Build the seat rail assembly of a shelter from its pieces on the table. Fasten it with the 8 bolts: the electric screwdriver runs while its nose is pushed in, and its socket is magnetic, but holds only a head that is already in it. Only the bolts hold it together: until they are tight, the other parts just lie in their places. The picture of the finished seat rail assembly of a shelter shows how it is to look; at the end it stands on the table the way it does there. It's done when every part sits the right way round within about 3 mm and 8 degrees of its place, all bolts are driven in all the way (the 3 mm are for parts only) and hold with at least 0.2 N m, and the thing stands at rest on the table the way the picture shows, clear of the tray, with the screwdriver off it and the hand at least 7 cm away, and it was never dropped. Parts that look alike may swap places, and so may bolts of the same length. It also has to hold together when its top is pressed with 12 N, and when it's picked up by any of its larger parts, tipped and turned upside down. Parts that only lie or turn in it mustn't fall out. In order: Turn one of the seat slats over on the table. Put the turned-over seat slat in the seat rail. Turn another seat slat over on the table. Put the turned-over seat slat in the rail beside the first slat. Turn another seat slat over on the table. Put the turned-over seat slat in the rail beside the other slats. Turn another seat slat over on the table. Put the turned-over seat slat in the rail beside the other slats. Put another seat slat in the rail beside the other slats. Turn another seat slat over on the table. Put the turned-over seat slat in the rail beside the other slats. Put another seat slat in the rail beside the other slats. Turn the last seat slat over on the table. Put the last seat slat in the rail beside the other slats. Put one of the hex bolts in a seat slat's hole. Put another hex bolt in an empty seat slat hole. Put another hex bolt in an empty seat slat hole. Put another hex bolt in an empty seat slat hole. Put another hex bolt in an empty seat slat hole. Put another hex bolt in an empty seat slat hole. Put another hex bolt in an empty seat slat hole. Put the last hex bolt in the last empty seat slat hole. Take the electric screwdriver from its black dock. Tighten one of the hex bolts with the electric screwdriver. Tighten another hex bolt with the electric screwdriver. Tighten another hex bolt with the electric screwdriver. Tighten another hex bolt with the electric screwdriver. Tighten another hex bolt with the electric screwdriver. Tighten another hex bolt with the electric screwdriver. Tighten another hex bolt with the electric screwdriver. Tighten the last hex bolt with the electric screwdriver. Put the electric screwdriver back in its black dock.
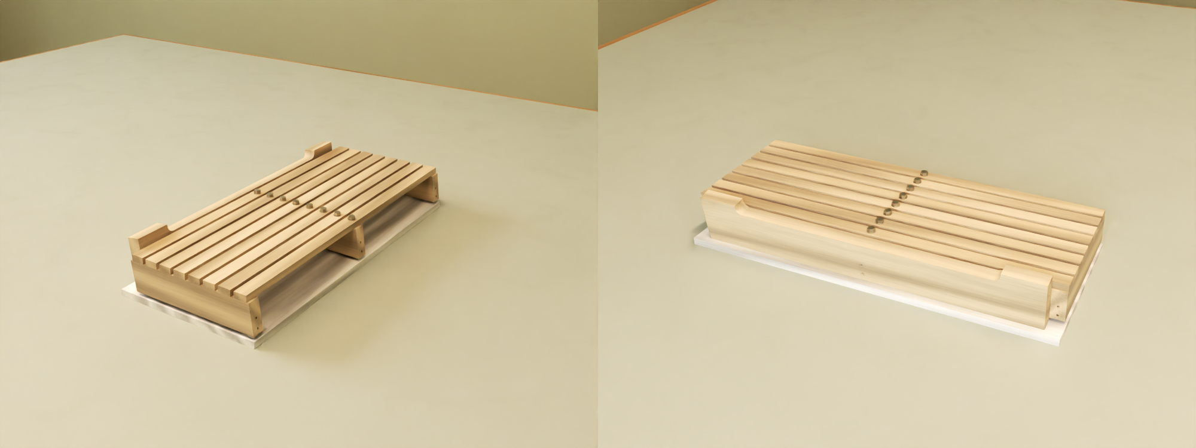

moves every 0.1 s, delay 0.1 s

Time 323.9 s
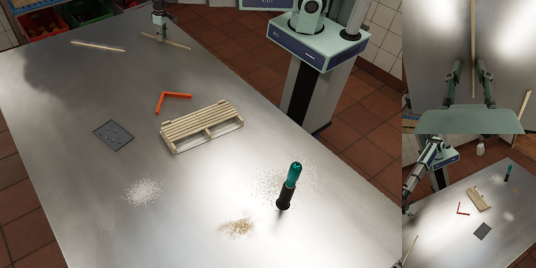C549 R454743634499600501450500413034e479683626

R503499505500500500503
R502498502500500500494
R499498497
R497498493
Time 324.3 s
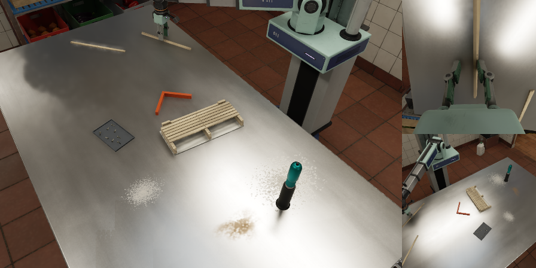C549 R455743635499600500450500413027e479683627

R497498494
R498499496
hold
hold
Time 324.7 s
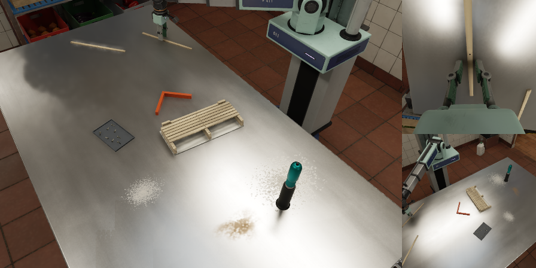C549 R454742633499600501450500413028e479682626

hold
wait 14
R500501500500500500497
R499502500
R498504500500500500505
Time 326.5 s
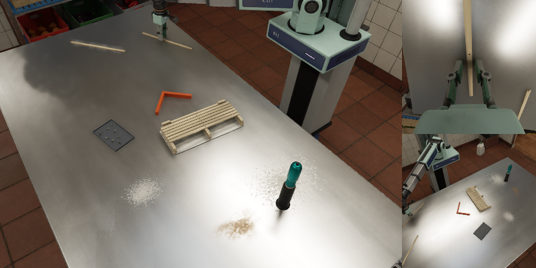C549 R454742633499600500450500413025e479683625

R498505500
R498505499
R498505499
hold
